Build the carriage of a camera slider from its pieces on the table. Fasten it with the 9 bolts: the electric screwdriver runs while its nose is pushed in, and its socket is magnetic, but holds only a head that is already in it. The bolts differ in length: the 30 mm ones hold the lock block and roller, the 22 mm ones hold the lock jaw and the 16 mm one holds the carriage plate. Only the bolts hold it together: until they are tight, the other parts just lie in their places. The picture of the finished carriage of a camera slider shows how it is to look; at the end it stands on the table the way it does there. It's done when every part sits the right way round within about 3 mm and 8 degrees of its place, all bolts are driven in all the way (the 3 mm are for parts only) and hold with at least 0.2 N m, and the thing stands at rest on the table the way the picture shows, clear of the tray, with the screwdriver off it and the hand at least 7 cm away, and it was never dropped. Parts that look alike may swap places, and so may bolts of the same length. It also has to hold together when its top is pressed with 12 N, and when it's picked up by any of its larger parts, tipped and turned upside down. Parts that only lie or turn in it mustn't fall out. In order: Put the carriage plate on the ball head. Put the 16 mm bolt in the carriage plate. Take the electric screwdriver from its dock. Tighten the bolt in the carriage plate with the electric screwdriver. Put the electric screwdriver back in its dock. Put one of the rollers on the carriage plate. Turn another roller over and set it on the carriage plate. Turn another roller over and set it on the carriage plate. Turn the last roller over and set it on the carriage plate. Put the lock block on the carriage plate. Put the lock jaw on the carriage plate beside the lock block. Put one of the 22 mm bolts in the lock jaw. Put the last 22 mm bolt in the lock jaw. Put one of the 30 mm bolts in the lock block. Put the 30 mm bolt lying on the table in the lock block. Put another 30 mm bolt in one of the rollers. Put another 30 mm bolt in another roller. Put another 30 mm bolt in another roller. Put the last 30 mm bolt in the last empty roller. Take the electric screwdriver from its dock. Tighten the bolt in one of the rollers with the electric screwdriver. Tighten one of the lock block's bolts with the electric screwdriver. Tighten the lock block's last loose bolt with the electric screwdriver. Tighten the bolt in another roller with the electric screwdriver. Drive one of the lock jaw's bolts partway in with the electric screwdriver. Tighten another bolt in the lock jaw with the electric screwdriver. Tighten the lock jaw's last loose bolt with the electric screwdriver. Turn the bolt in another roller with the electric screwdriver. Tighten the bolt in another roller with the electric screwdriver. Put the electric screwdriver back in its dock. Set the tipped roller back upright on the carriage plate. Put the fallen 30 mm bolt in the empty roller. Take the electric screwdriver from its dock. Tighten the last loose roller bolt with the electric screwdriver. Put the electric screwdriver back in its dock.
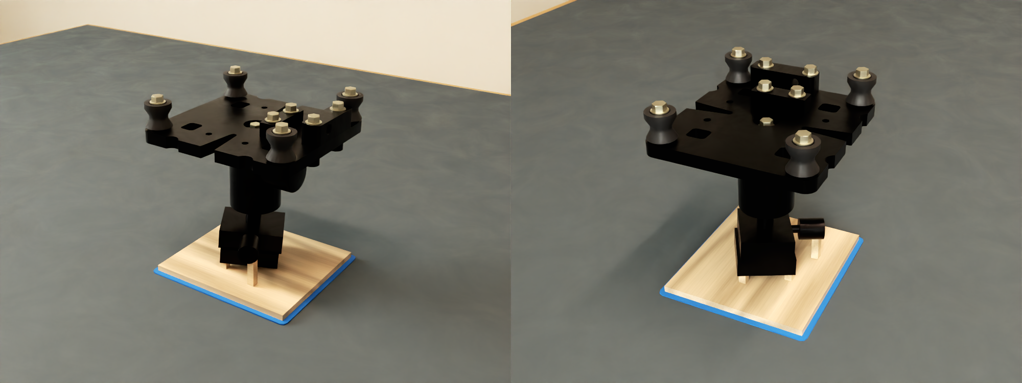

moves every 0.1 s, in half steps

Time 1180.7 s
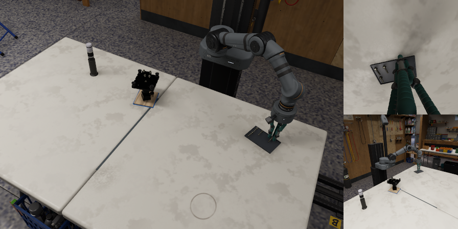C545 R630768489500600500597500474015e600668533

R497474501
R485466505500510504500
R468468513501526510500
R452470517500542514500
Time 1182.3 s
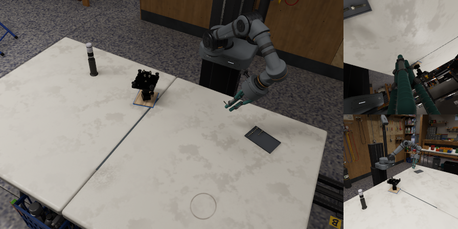C545 R573737508452586520462501407015e584650541

R414468531478562538500
R413472530474562541500
R414474528471560543500
R415478527468556544500
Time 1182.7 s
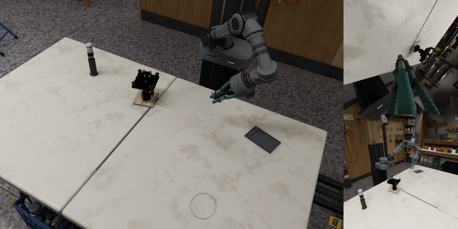C545 R554731514440575528430468436015e579648541

R416480528465552544500
R415480529462550545500
R415480529461548547500
R415480527460546548500
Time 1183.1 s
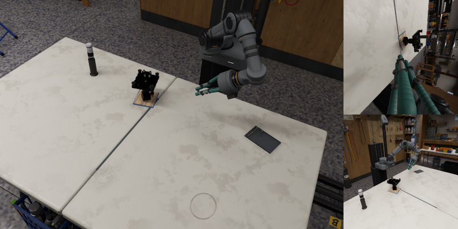C545 R536727520428561533431432477015e572648542

R417482526460544548500
R419484527457542549500e464518497
R418486529455538549500
R415490529452534550500
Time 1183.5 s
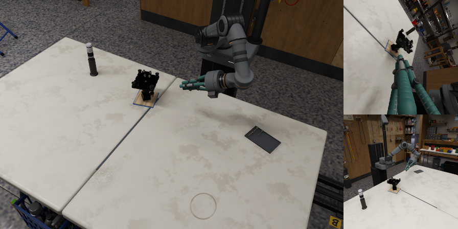C545 R518723527420546539460411521015e565651541

R416492528452530550500
R416492525449526551500
R416492525448524552500
R419494524452522550500
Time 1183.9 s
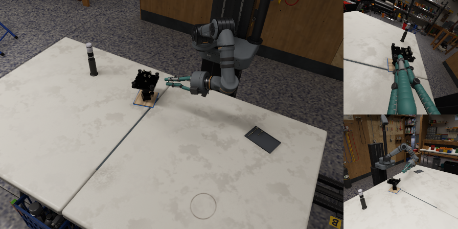C545 R499721532414529542501419558015e557656541

R428494521456518548500
R436496519460516541500
R446496518465514537500
R454500516472512530500
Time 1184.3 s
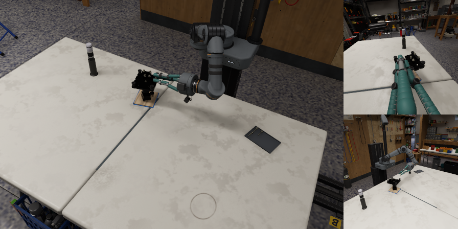C545 R486721536413515546531443576015e548663539

R468506510480508521500
R481514507487504513500
R493524503
R500522500
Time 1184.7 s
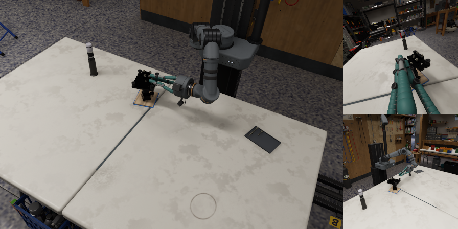C545 R482724538413511548537452580015e545668537

hold
hold
hold
hold
hold
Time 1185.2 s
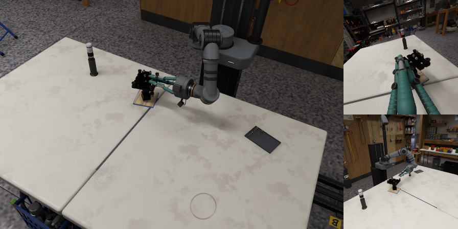C545 R483725538413512547537452580015e545669537

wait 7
R500502500
R500506500
R501508503
R501506503
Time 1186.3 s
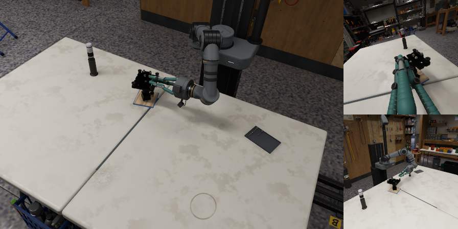C545 R483726538413512547537452580015e545669537

R499504502
R500504500
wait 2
R500500500
R500502500
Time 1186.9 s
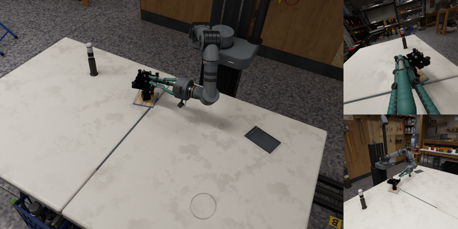C545 R483727538413512547537452580015e545670537

hold
R500502500
hold
hold
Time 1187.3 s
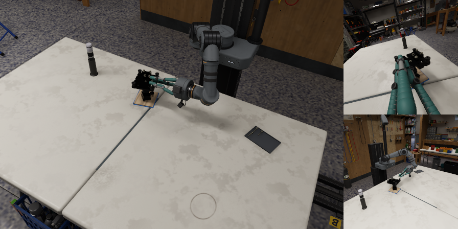C545 R483727538413512547537452580015e545670537

hold
hold
hold
hold
R502502501
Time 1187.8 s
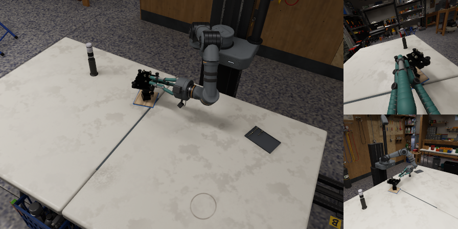C545 R483727538413512547537452580015e545670537

R499502502
hold
hold
R498500499
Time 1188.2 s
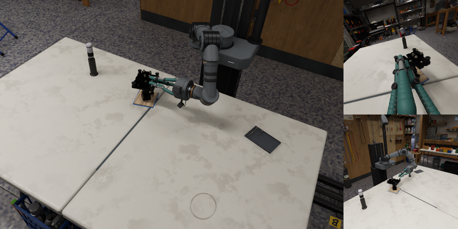C545 R482727538413512547537452580015e545670537

R501500498
hold
hold
R500502500
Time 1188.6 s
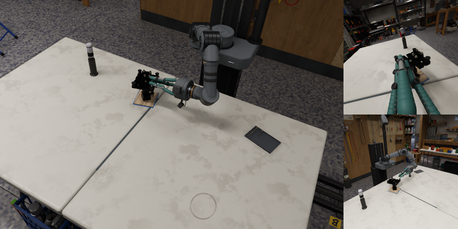C545 R483727538413512547537452580015e545670537

hold
hold
hold
hold
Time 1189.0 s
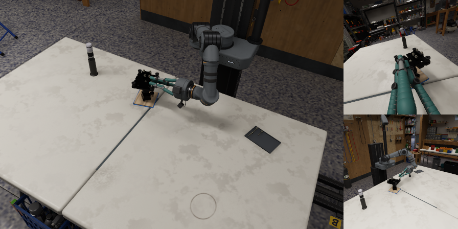C545 R483727538413512547537452580015e545670537

Re509484475
hold
hold
hold
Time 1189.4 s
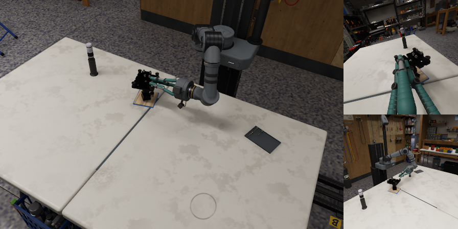C545 R483727538413512547537452580015e546668533

hold
R500500500
hold
hold
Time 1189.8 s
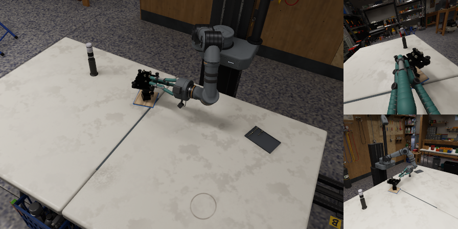C545 R483727538413512547537452580015e546668533

hold
hold
hold
hold
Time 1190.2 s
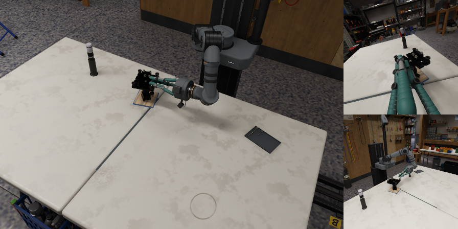C545 R483727538413512547537452580015e546668533

hold
hold
hold
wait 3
R500502500
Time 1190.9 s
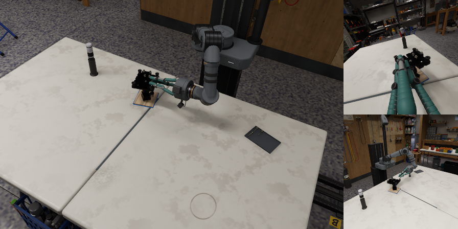C545 R483727538413512547537452580015e546668533

R500506500
R500508500
R500510500
R500510500
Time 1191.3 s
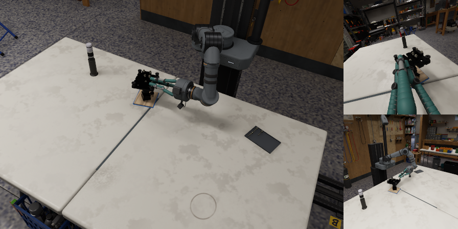C545 R483729538413512547537452580015e546669533

R500510500
R500510500
R500510500
R500510500
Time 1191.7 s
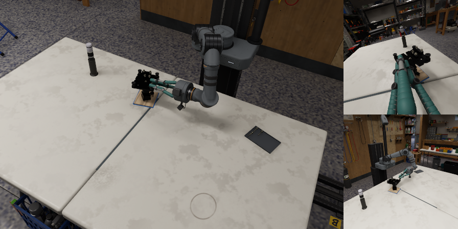C545 R483731538413512547537452580015e546671532

R500508500
hold
hold
R500500500
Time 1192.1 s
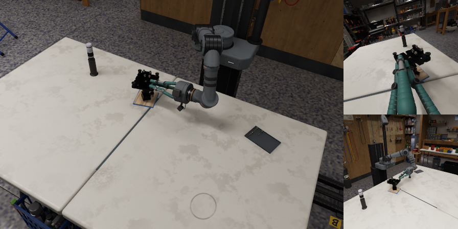C545 R483732538413512547537452580015e546672532

hold
hold
R500498500500500500515
R500496500500500500513
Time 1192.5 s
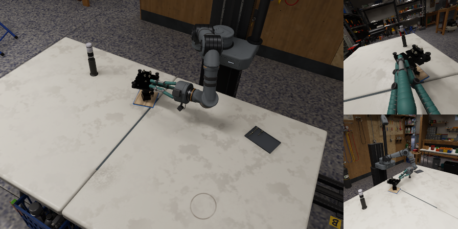C545 R483732538413512547537452580015e546672532

R499496502
hold
hold
hold
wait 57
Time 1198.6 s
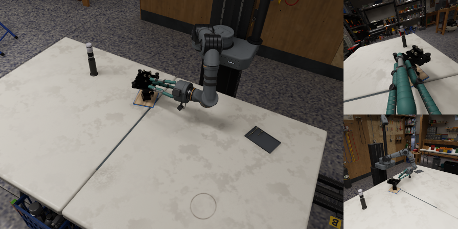C545 R482731538413512547537452580028e546671532

R505496496
R515488491
R525480487501500498500
R529474488505498496500
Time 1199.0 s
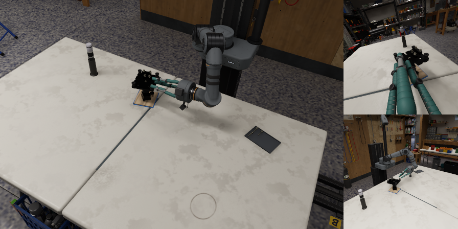C545 R486728536413513547536451579028e548670532

R531474489511496490503
R536484487520492479500
R546494487530488471500
R556500486537484464495
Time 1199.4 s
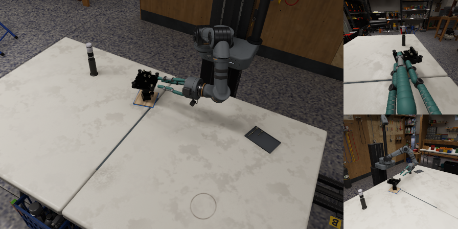C545 R495726533412519543520433571031e554663534

R562502484543482458494
R567502483546482453500
R570504483550480451500
R573506482552478448500
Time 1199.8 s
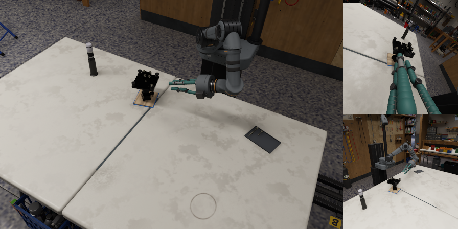C545 R510726530415535540483411543025e563656536

R573506482551476449500
R574508480550472451500
R574510480547466452503
R572512479546462453500
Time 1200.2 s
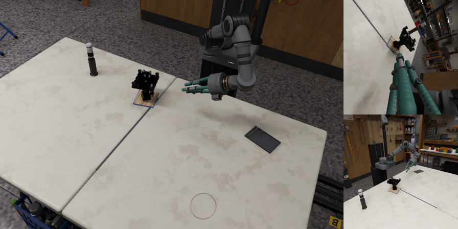C545 R526728525422551536446416502025e570650539

R572512479544458452497
R573514478543456454500
R575514479540456455496
R575514479540454455506
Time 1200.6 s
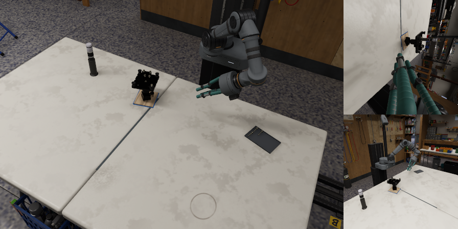C545 R542731521431565531428444458023e576647541

R575516479539452453500
R575518479537448457500
R573520478534446457500
R573522478530442460500
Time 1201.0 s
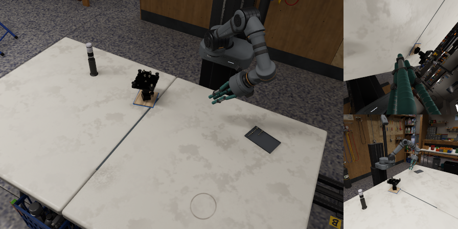C545 R558735516443578525441483421021e580645542

R574522476526440462500
R578522478525438464503
R578522478523438463503
R577522480523436463503
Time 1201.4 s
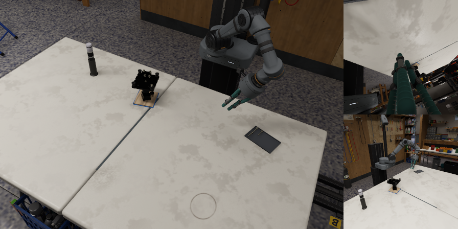C545 R575740511455588517483510402024e584644544

R574524480521436463495
R577528480517434466500
R579530479513432468500
R578530481509430470500
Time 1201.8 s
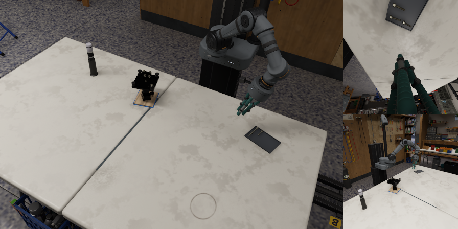C545 R592746507471595510535520409019e588645544

R576532481505428473500
R577534480504428474500e508514503
R574534480503430473500
R568532482502436475500
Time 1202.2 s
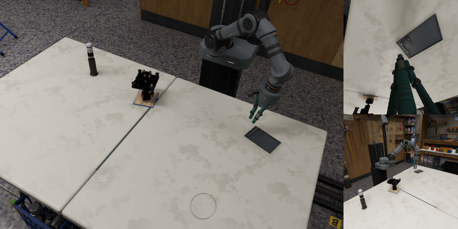C545 R608753503486599501580512441019e591648544

R560528483500444477500
R552524485500450481500
R541520488501458484500
R531520491500470488500
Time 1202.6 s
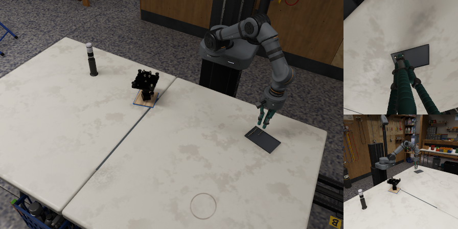C545 R619758500498600500596502472019e592651542

R520522494500482493500
R508524498500492496500
R500522500
R497514501
